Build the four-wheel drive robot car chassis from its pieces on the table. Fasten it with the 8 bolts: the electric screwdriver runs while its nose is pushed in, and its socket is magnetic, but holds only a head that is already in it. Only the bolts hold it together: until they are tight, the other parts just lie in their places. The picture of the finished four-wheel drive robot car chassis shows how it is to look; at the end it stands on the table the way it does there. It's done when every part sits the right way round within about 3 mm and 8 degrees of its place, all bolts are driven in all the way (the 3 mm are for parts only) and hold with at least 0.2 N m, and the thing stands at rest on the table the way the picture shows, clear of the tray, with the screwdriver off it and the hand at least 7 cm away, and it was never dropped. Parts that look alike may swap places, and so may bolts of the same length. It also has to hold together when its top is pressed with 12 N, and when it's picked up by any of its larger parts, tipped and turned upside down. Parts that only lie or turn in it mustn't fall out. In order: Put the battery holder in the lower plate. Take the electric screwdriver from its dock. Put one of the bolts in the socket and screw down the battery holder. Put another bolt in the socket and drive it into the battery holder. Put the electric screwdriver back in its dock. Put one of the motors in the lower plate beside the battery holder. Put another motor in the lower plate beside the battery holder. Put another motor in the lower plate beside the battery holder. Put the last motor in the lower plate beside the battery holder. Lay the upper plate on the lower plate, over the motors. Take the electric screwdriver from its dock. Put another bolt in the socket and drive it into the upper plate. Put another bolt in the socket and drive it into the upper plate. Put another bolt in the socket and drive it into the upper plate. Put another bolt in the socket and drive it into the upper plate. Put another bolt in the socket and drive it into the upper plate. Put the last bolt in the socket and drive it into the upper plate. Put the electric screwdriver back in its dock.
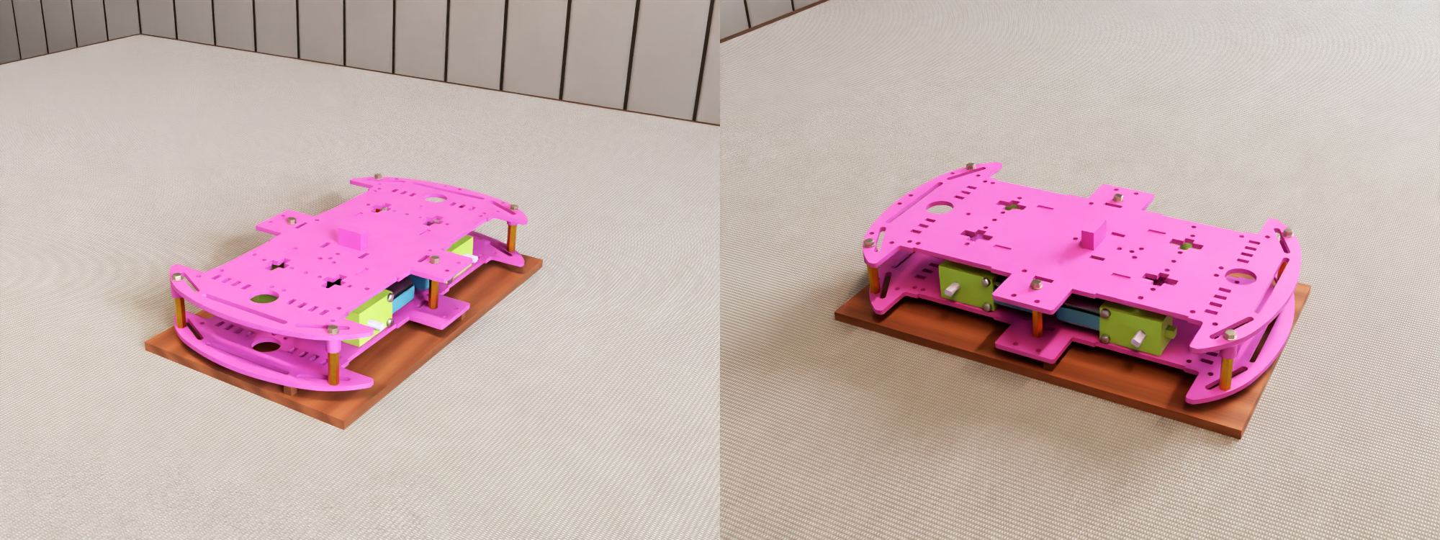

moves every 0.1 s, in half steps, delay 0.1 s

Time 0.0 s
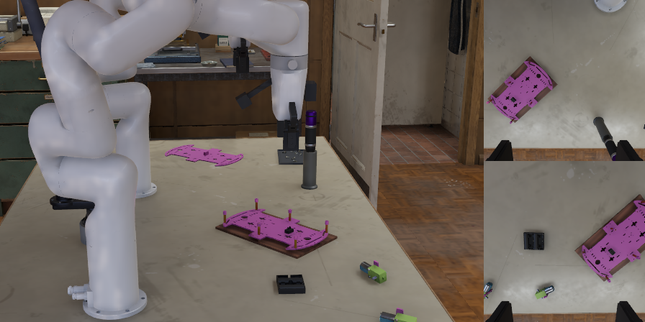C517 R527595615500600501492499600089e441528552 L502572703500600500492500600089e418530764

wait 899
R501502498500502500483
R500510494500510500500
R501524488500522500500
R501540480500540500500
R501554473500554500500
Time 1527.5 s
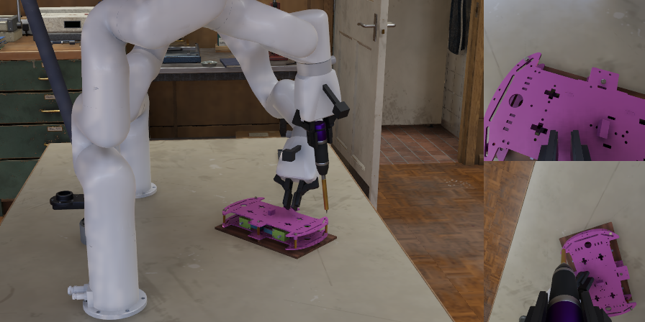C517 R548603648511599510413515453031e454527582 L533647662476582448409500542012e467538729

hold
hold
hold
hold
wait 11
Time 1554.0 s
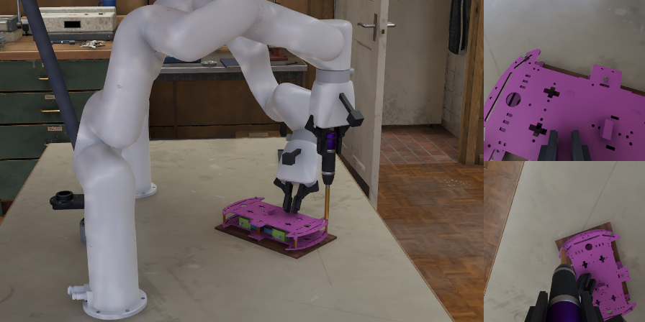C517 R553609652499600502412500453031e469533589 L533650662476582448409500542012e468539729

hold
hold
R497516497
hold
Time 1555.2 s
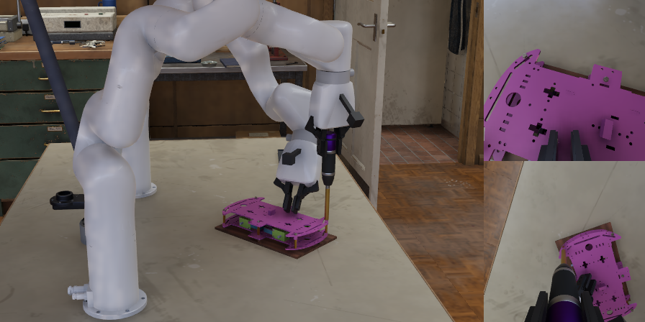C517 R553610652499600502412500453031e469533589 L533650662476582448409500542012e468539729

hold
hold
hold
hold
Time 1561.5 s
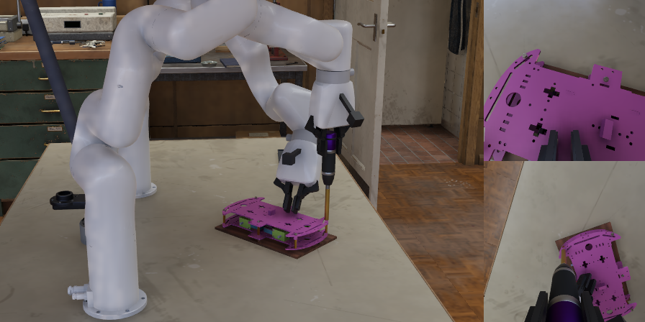C517 R554609652498600502412500453031e468533590 L533650662476582448409500542012e468539729

R499486498
R499472496 L498508501
R501452498 L500502500
R501442502 L500494500
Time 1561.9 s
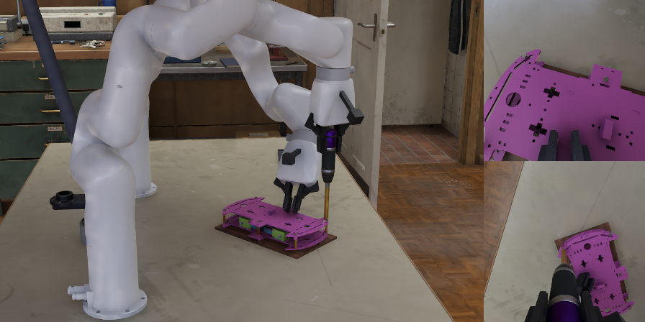C517 R554604652498600501412499453031e468533590 L533650662476582448409500542012e468539729

R501450502 L502484501
R501464502 L502476499
R499482502 L502482499
hold
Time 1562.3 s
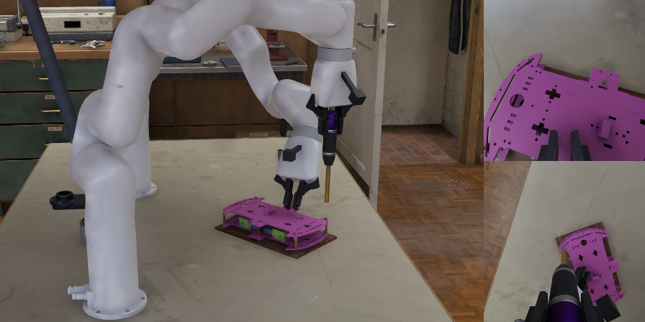C517 R554596652498600501412498453031e468533590 L533646662476582448409500542012e466538729

hold
hold
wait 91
L499498502
L500488506
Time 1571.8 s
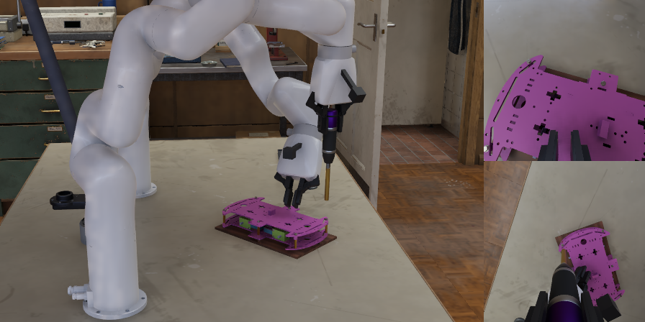C517 R554596652498600501412498453031e468533590 L533646662476582448409500542012e466537729

L503474513498500501540
L509454527490500506540
R499498502 L514440541478500513540
R492500508501506498500 L517436546462500519540e515508531
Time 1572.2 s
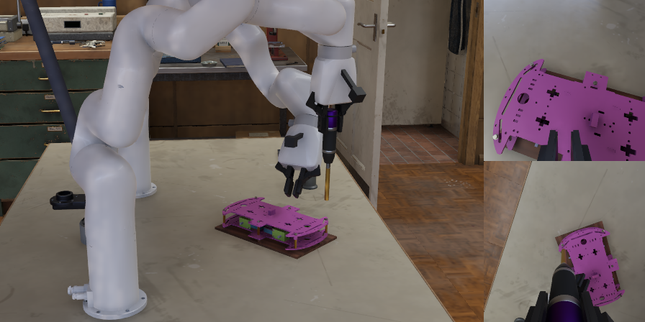C517 R554596652498600501412498453031e468533590 L535637668473577442409500542020e464536733

R481502518501514498500 L516442548448502526536
R468506535500524500500 L518446550441502528500
R457512547500534500500 L519444553439500529500
R446514554500542500500 L521442553439500529500
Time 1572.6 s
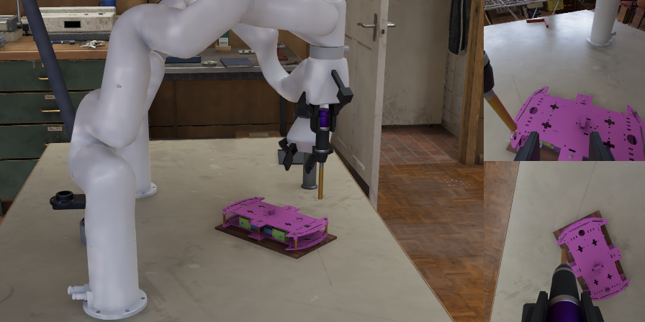C517 R547598659498600502405499470031e465532591 L539624678461541417409500542056e473542743

R447512550500542500500 L517444546443500528500
R455510544500536500500 L509452527451502522500
R466510536500528500500 L501466504462502517500
R477506525500518500500 L493482488479500511500
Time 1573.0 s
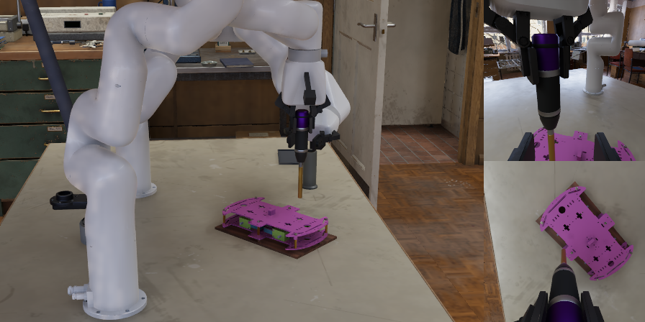C517 R537601669499600502400499497031e462531592 L541614684457504410410500543056e481552752

R486504515500510500500 L493494486
R492500506
R498498501500502500500
hold
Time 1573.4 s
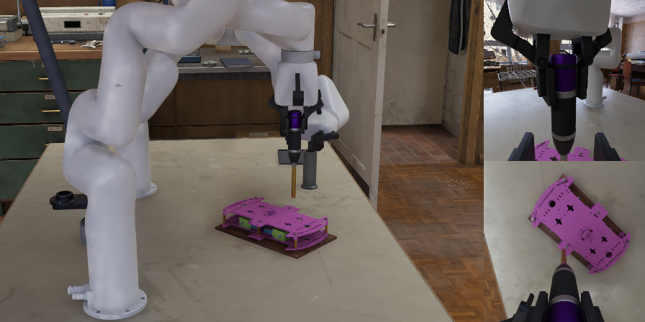C517 R535602671499600502400499502031e462531593 L540613682458500409409500542056e481552752

hold
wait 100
L498500499
L496500493
L494498482
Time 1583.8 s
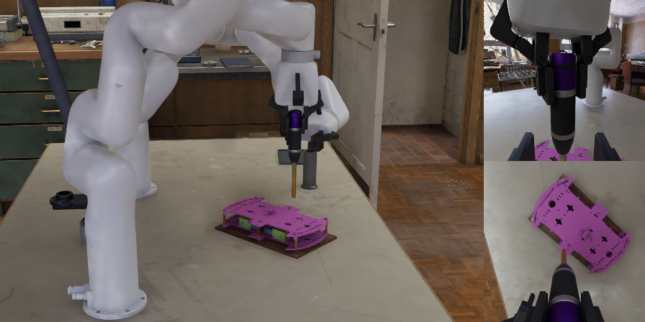C517 R535602671499600502400499502031e462531593 L540613682458500409409500542056e481551752

L488496468
L482496458502500499500
L480500458502498499500
L482500464
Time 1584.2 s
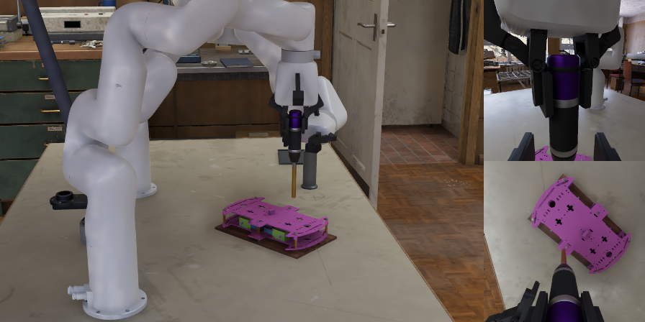C517 R535602671499600502400499502031e462531593 L537612675458501409409500542056e479549749

L488502474
L493500480
L495500488
hold
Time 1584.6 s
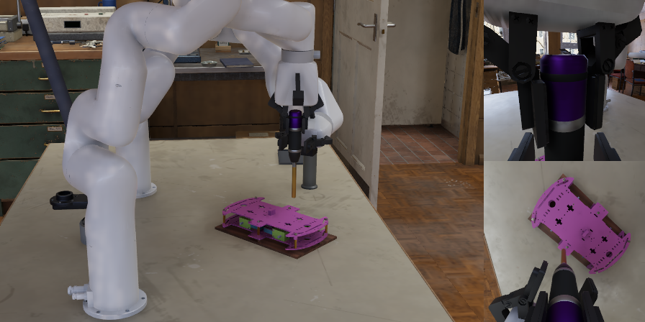C517 R535602671499600502400499502031e462531593 L534613669458501409409500542056e478548747

hold
L500500500500500500463
hold
hold
hold
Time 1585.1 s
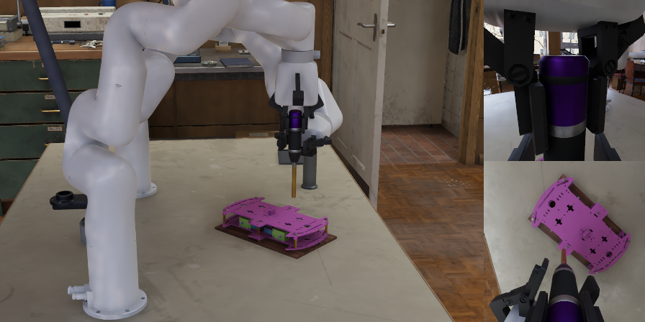C517 R535602671499600502400499502031e462531593 L534613669458501409409500542053e478548747

hold
hold
hold
hold
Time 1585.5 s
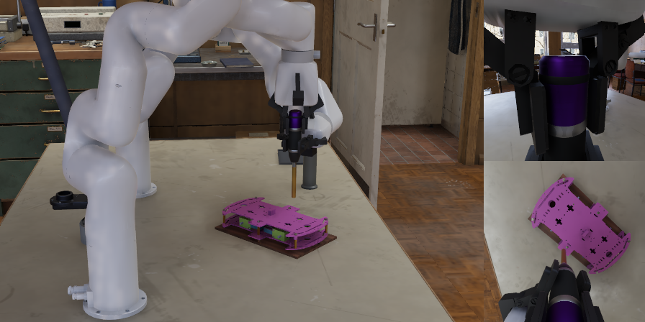C517 R535602671499600502400499502031e462531593 L534613669458501409409500542031e478548747

hold
hold
hold
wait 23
R500500500500500500515
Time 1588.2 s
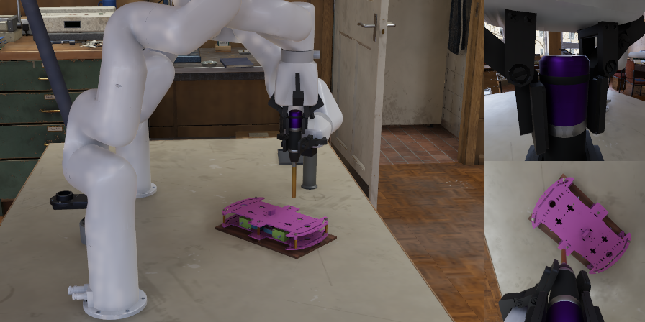C517 R535602671499600502400499502031e462531593 L534613669458501409409500542031e478548747

R500500500500500500514
hold
hold
R498500499 L500498500
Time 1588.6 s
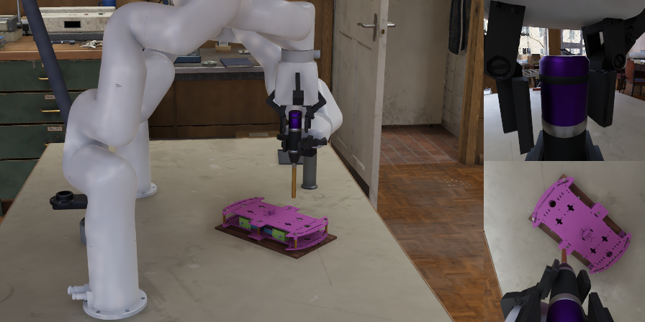C517 R535601671499600502400499502045e462531593 L534613669458501409409500542031e478548747

R498490499
R498478499
R498456499
R499444498 L501498502
